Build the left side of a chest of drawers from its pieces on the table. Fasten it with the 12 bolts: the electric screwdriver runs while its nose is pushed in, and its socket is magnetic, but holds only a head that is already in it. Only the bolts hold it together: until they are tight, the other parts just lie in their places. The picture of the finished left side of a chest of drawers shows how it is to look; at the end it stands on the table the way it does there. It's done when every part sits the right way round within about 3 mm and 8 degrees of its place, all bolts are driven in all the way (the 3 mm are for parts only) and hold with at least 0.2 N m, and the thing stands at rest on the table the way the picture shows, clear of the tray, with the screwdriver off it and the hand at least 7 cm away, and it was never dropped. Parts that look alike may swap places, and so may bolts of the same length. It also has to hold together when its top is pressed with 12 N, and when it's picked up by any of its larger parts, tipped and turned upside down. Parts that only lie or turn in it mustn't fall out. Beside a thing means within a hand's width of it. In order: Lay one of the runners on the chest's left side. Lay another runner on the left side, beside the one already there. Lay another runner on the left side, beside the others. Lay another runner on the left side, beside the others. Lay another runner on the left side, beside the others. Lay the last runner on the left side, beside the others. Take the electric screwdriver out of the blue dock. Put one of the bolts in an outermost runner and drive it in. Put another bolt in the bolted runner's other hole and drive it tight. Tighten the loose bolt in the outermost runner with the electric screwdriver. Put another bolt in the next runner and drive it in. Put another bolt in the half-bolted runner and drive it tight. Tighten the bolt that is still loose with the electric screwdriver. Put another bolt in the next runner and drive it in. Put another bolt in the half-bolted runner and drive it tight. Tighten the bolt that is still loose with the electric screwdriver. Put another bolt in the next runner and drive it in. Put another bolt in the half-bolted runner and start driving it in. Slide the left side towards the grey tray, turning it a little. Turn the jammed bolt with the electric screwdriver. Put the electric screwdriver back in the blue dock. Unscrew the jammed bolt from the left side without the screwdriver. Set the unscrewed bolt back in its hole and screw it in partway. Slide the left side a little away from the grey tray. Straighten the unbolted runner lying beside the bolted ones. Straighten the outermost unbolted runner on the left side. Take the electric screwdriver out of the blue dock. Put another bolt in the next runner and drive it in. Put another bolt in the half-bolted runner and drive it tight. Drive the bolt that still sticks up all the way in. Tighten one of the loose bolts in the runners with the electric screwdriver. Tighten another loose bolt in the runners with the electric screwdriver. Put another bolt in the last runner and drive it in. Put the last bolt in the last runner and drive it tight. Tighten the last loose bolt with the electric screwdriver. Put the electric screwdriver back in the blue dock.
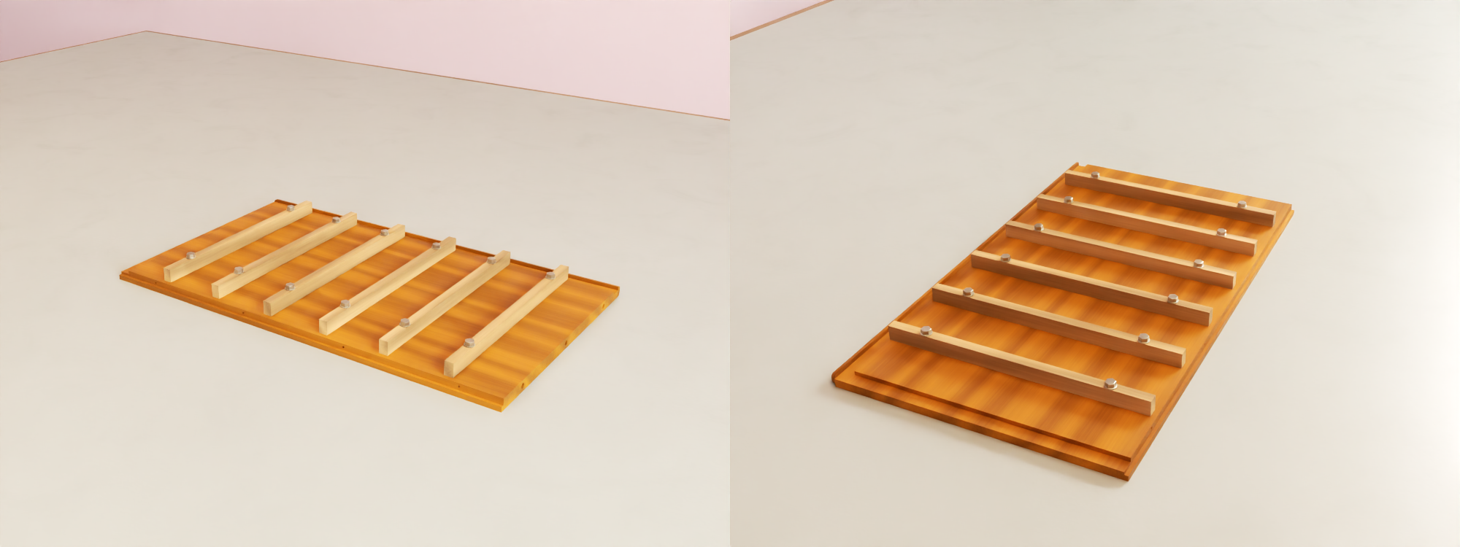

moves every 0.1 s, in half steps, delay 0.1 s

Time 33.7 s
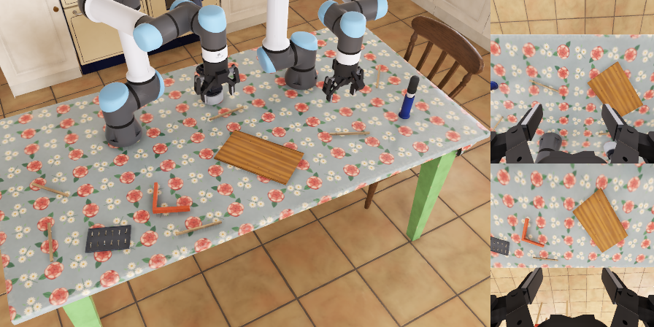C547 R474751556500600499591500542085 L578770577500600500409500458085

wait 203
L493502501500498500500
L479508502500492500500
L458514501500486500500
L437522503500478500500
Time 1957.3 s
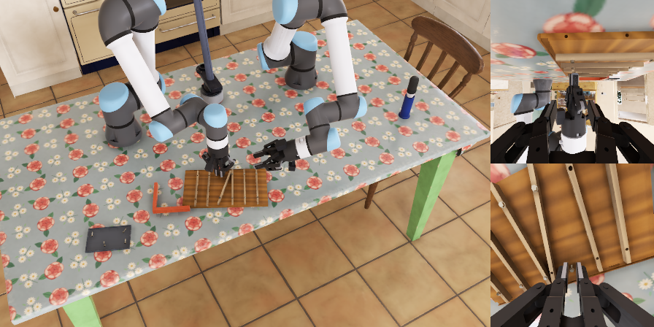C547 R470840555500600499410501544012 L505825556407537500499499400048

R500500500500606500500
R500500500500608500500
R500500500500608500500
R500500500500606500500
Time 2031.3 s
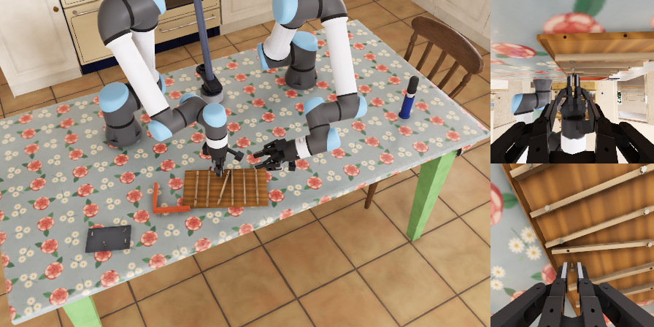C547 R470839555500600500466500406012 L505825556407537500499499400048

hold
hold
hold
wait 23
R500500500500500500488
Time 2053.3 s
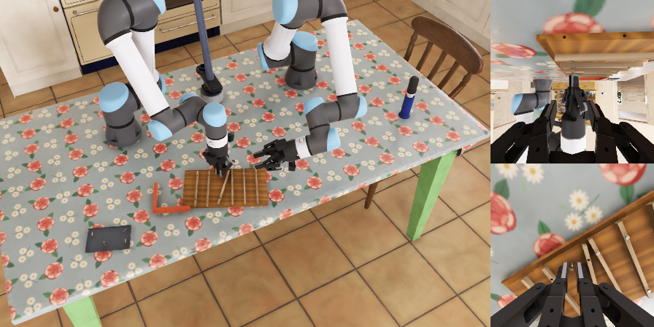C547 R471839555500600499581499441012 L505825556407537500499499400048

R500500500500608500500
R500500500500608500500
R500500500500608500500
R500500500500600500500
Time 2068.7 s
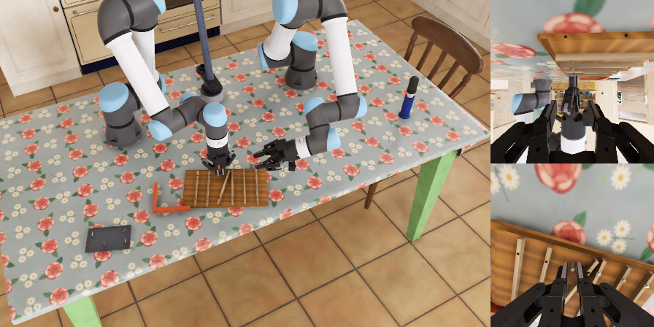C547 R471839555500600499598500521012 L505825556407537500499499400048

R500500500500606500500
R500500500500608500500
R500500500500608500500
R500500500500606500500
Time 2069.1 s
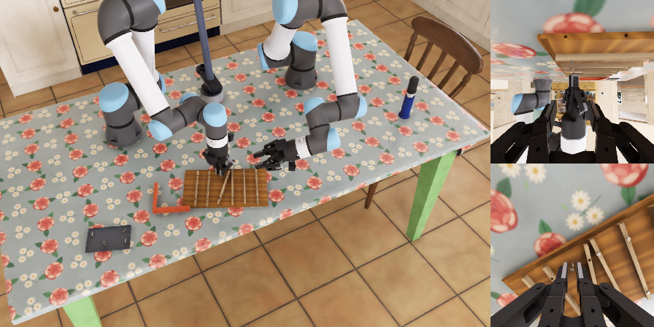C547 R470839555500600499582500442012 L505825556407537500499499400048

R500500500498606499500
R500500500498608499500
R500500500500606500500
R500500500500608500500
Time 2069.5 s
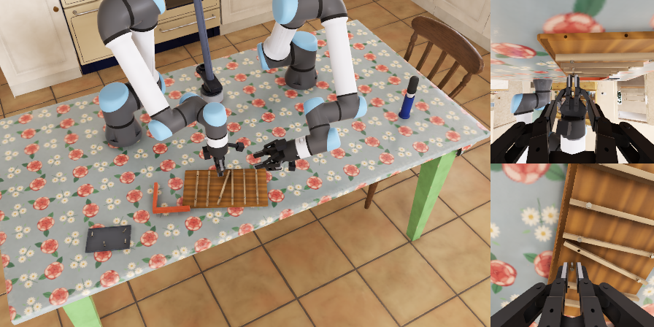C547 R470839555500600499514499401012 L505825556407537500499499400048

R500500500500588500500
R500500500500544500500
hold
R500500500500500500500
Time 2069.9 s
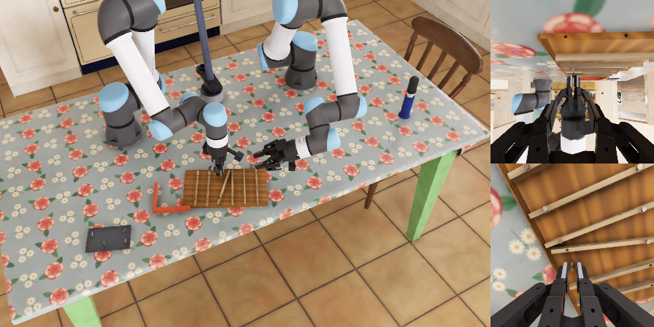C547 R470839555500600500465500406012 L505825556407537500499499400048

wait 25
R500500500500500500488
hold
hold
hold
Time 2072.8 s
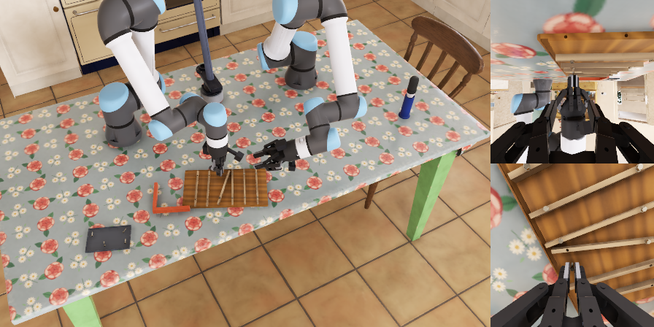C547 R470839555500600500465500406006 L505825556407537500499499400048

hold
hold
hold
hold
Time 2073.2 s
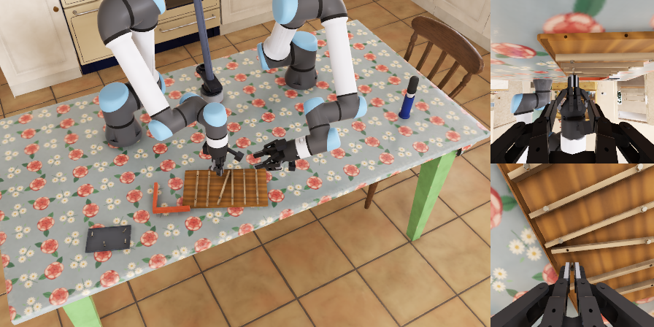C547 R470839555500600500465500406006 L505825556407537500499499400048

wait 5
R500500500500470500500
R500500500500428500500
R500500500500406500500
R500500500500402500500
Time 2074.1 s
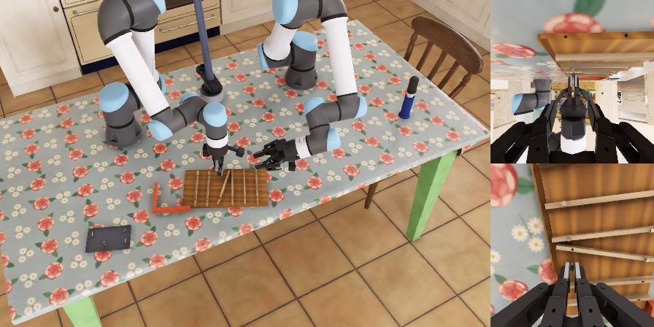C547 R470839555500600500500500400006 L505825556407537500499499400048

R500500500500402500500
R500500500501400498500
R500500500501400498500
R500500500500402500500
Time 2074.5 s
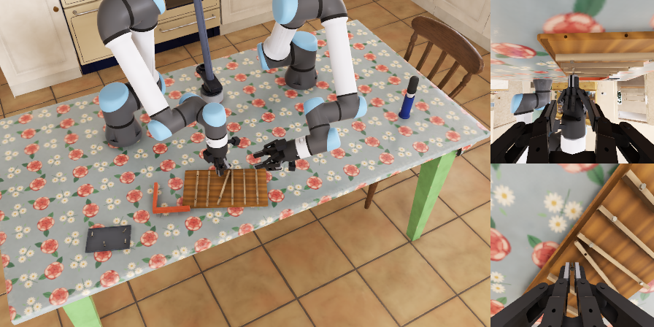C547 R470839555501600499569499428006 L505825556407537500499499400048

R500500500499402502500
R500500500500400500500
R500500500500400500500
R500498500500400500500
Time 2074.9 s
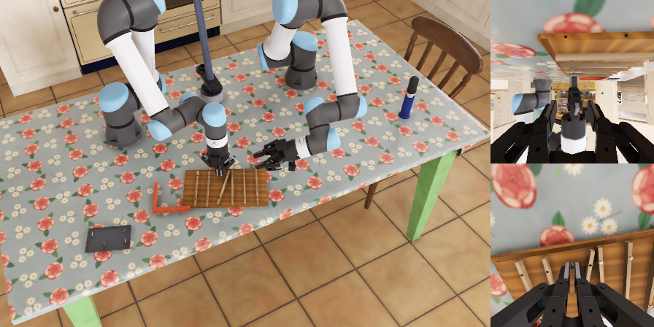C547 R471839555501600499600499495006 L505825556407537500499499400048

R500498500500402500500
R500500500500400500500
R500500500500400500500
R499498502500400500500
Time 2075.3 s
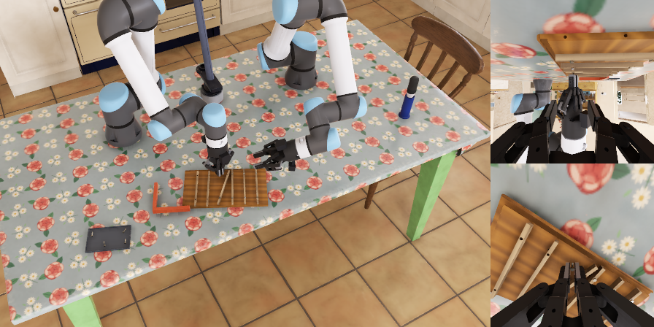C547 R471839555501600500576499565006 L505825556407537500499499400048

R500500500500402500500
R500500500499402502500
R500500500499402502500
R500500500500400500500
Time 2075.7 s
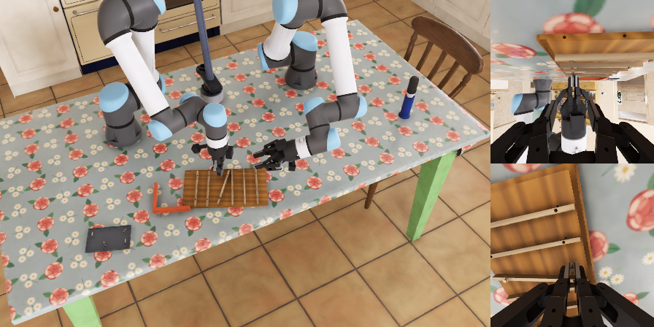C547 R471839555500600500511500599006 L505825556407537500499499400048

R500500500500400500500
R500500500500400500500
R500500500500402500500
R500500500500400500500
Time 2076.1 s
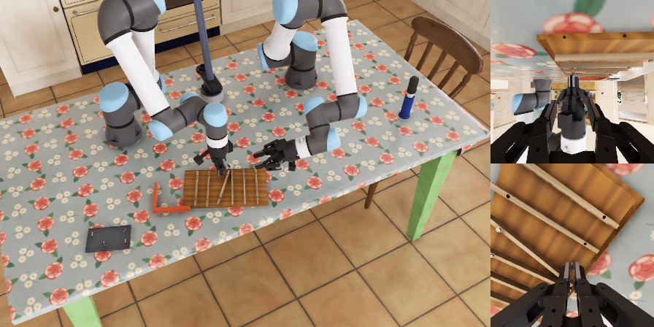C547 R470839555500600500439500579006 L505825556407537500499499400048

R501500498500400500500
R501500498500400500500
R501500498501400498500
R501500498499402497500
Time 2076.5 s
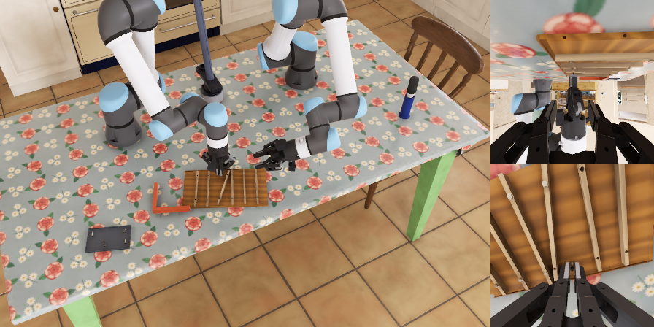C547 R470839555500600500401500515006 L505825556407537500499499400048

R501498498498430499500
R500496500
R500496500500494500500
hold
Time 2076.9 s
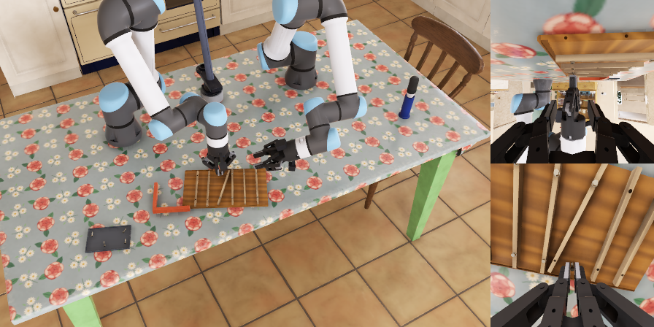C547 R470838555500600500403500475006 L505825556407537500499499400048

hold
hold
hold
hold
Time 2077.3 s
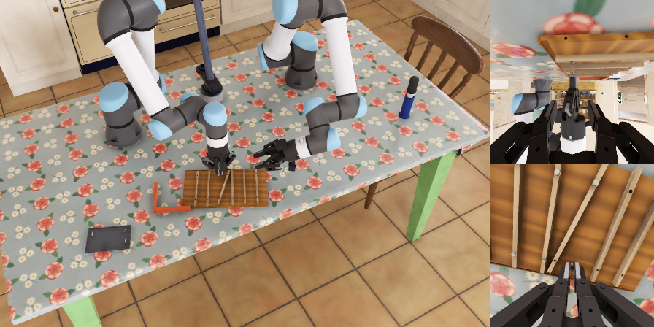C547 R470838555500600500403500475006 L505825556407537500499499400048

hold
hold
hold
hold
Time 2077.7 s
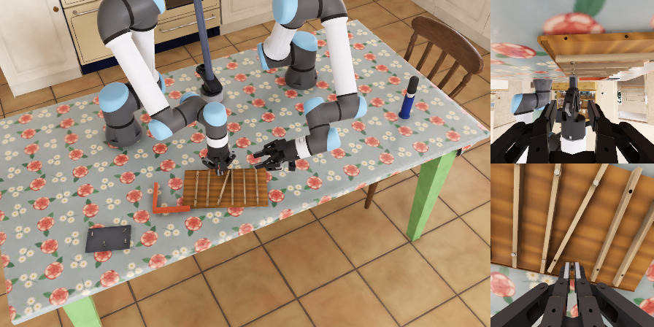C547 R470838555500600500403500475006 L505825556407537500499499400048

hold
hold
hold
hold
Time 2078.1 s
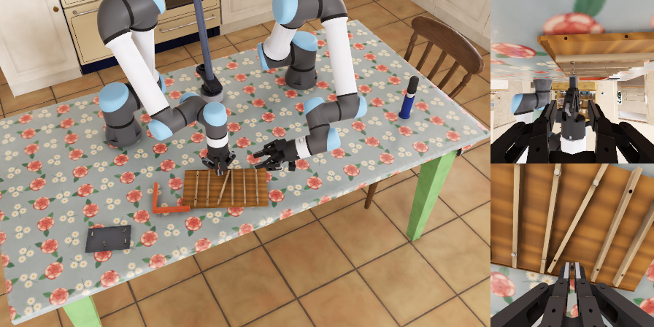C547 R470838555500600500403500475006 L505825556407537500499499400048

R500500500
R500502500
R500504500
hold
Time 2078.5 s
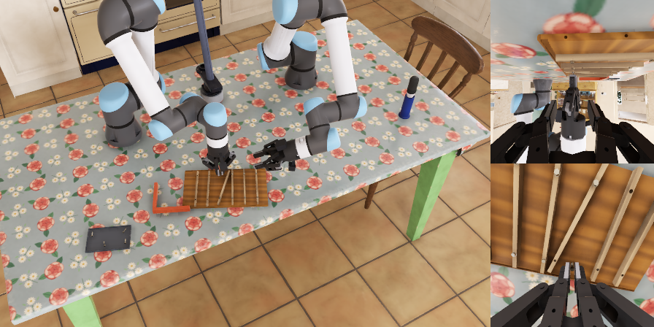C547 R470839555500600500403500475006 L505825556407537500499499400048

hold
hold
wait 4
R500502500500500500514
R500500500500500500506
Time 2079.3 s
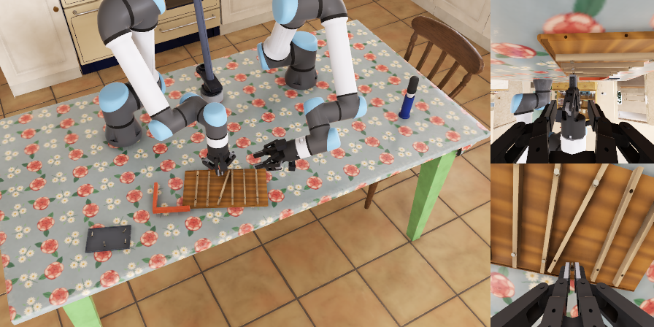C547 R470839555500600500403500475006 L505825556407537500499499400048

hold
R501498498
R500498500500508500500
R500500500500546500500
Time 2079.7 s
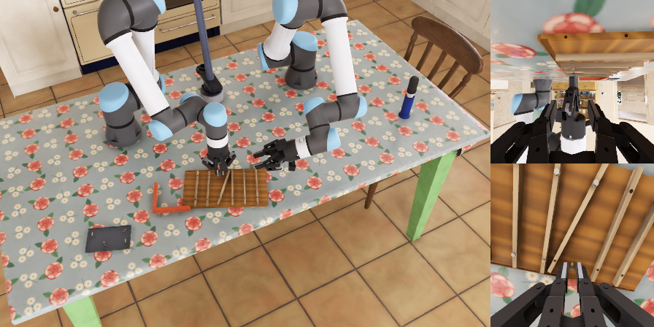C547 R470839555500600500403500475012 L505825556407537500499499400048

R502500501500586500500
R502500501500604500500
R500500500500606500500
R498500499500606500500
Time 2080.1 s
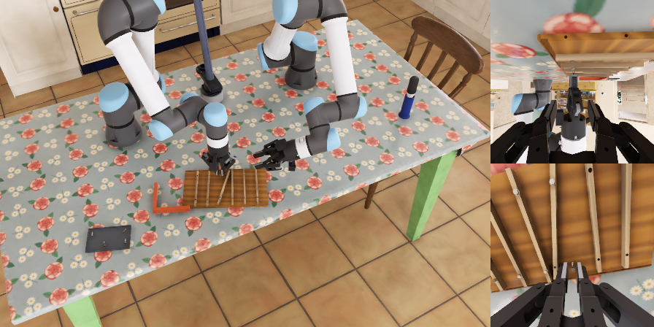C547 R471839555501600500404501529012 L505825556407537500499499400048

R500500500500608500500
R500500500500608500500
R500500500500606500500
R500498500500608500500
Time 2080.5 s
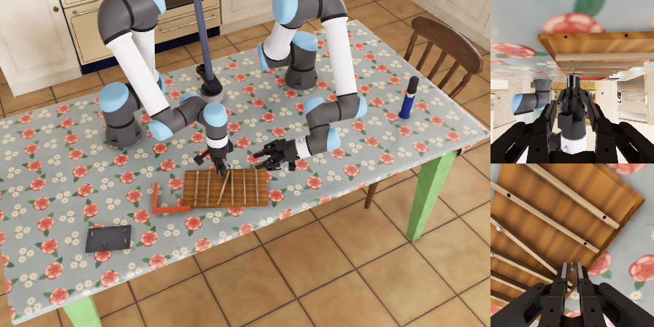C547 R471839555501600500455501589012 L505825556407537500499499400048

R500498500500608500500
R500500500500608500500
R500502500500608500500
R500500500500608500500
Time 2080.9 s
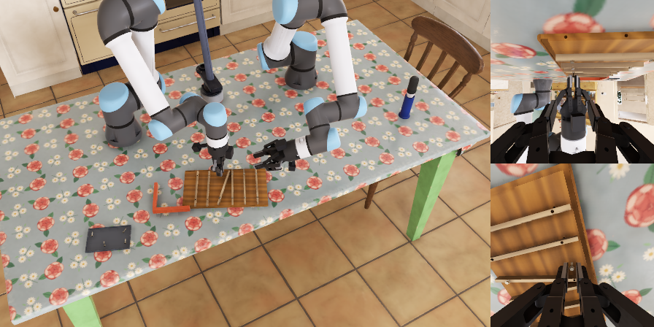C547 R471838555501600499535500594012 L505825556407537500499499400048

R500500500500606500500
R500500500500606500500
R500500500500606500500
R500500500501606498500
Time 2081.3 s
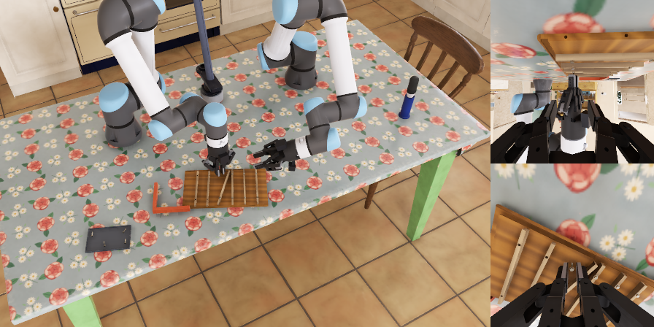C547 R471839555500600499592500538012 L505825556407537500499499400048

R500500500501606498500
R500500500500608500500
R500500500500606500500
R500500500500608500500
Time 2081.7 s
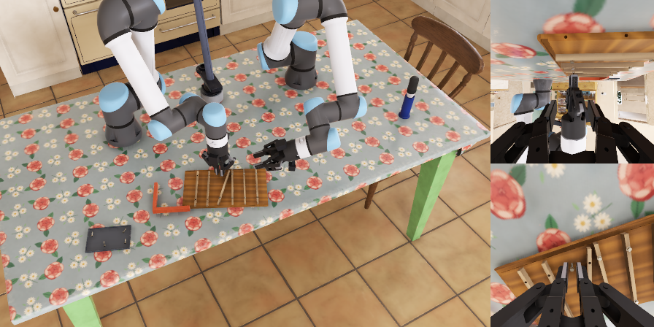C547 R471839555501600499591499459012 L505825556407537500499499400048

R500500500500608500500
R500500500500606500500
R500500500500606500500
R500500500500606500500
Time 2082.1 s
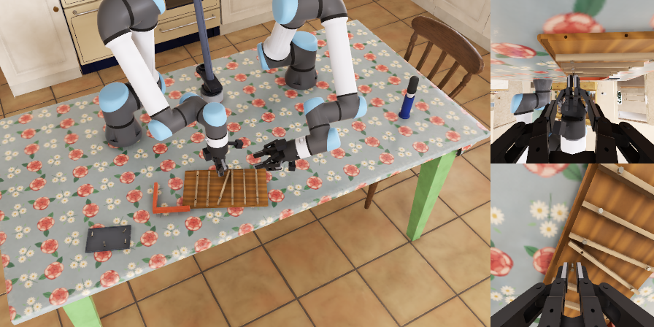C547 R471839555500600499532499405012 L505825556407537500499499400048

R500500500500598500500
R500498500500562500500
R500498500500522500500
hold
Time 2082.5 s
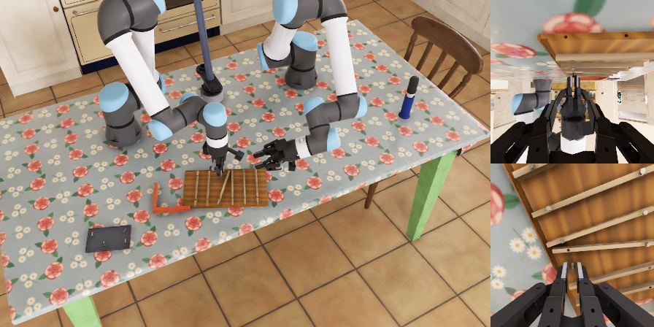C547 R471839555500600500466500406012 L505825556407537500499499400048

hold
hold
hold
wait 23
R500500500500500500488
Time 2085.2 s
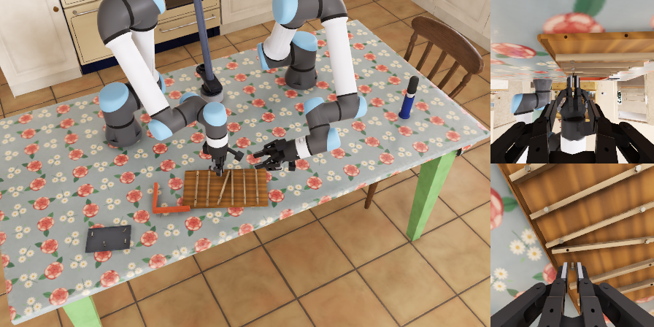C547 R471838555500600500465500406012 L505825556407537500499499400048

hold
hold
hold
hold
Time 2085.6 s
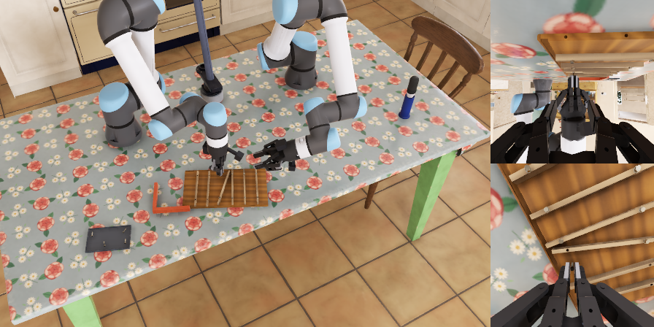C547 R471838555500600500465500406006 L505825556407537500499499400048

hold
hold
hold
hold
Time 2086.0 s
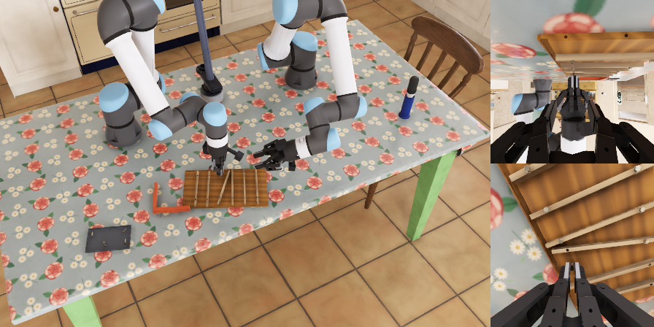C547 R471838555500600499465500406005 L505825556407537500499499400048

hold
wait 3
R500502500500474500500
R500502500500432500500
R500502500500406500500
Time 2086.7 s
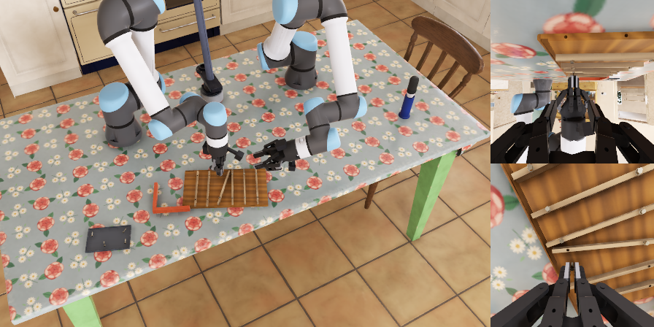C547 R471838555500600499472499404005 L505825556407537500499499400048

R500502500500400500500
R500502500500400500500
R500502500500400500500
R500502500500400500500
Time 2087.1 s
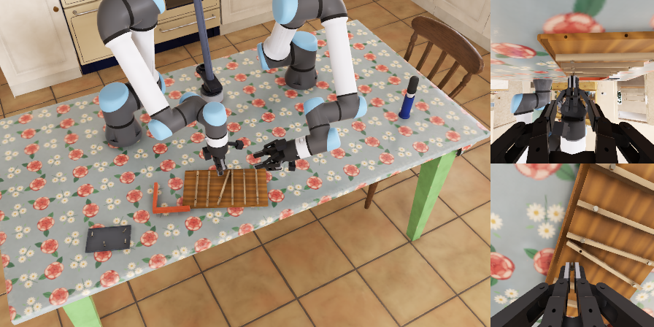C547 R471838555500600499544499410005 L505825556407537500499499400048

R500502500500402500500
R502502501500402500500
R502502501502398501500
R502502501502398501500
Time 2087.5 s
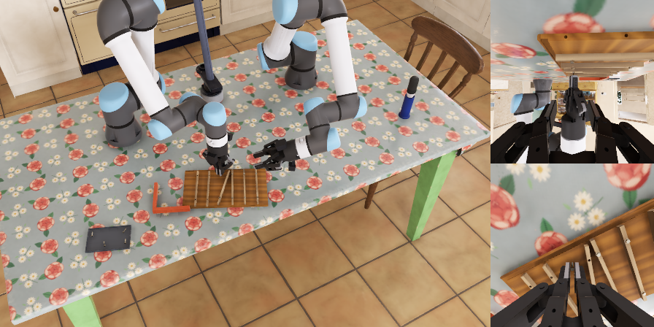C547 R471838555501600499593499464005 L505825556407537500499499400048

R500502500501400498500
R500502500501400498500
R500502500500400500500
R502502501500398500500
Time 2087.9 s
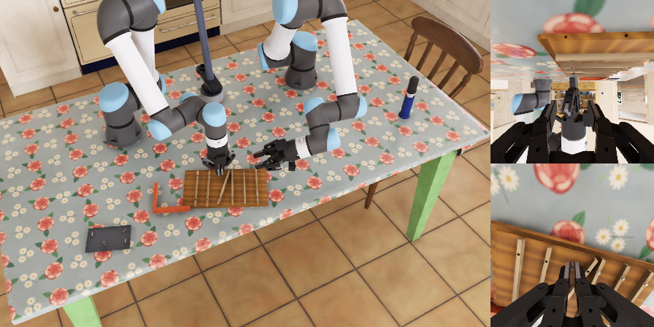C547 R471838555501600500592499538005 L505825556407537500499499400048

R500502500500398500500
R500502500500400500500
R502502501500400500500
R502502501500400500500
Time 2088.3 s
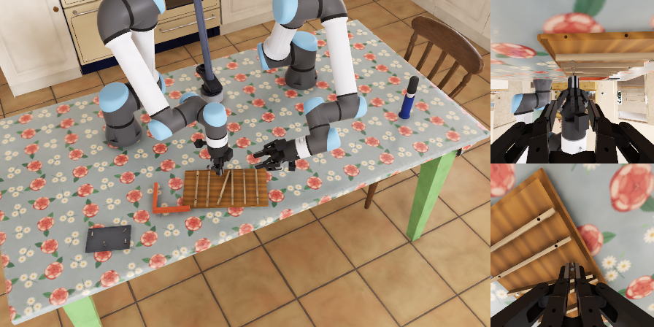C547 R471838555501600500540500592005 L505825556407537500499499400048

R502502501501400498500
R502502501501400498500
R502502501500402500500
R502502501500402500500
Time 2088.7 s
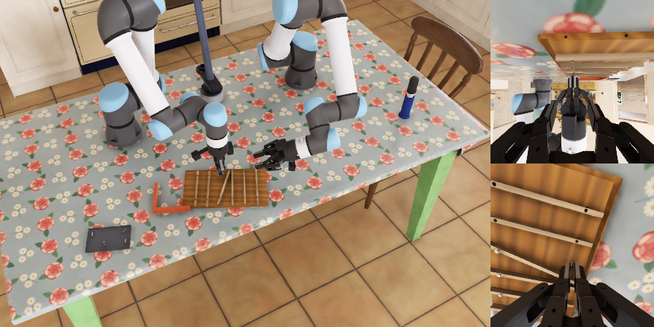C547 R470838555500600500465500594005 L505825556407537500499499400048

R500502500501400498500
R500502500501400498500
R500502500500400500500
R500502500500400500500
